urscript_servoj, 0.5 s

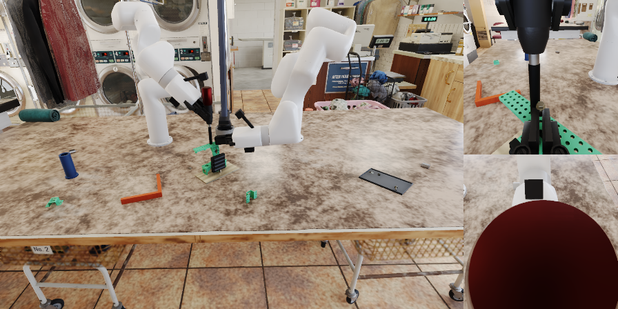R joints 25 -27 4 151 61 42 84, 372 -54 247, 11 70 -70, 99 -14 1, 30. L joints -35 27 52 143 87 61 -160, 373 2 137, -11 -99 -12, -99 12 0, 3. Camera 1271 55 525, -89 -2 -45, 0 100 -3
servoj([0.4316, -0.4685, 0.0678, 2.6338, 1.0628, 0.7394, 1.4685]) # right
rq_move(170) # right
servoj([-0.6096, 0.4734, 0.9124, 2.4893, 1.5260, 1.0663, -2.7977]) # left
rq_move(247) # left

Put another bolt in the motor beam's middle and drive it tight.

servoj([0.4299, -0.4628, 0.0716, 2.6259, 1.0541, 0.7424, 1.4806]) # right
rq_move(255) # right
servoj([-0.6061, 0.4698, 0.9078, 2.4951, 1.5255, 1.0518, -2.7976]) # left
rq_move(255) # left
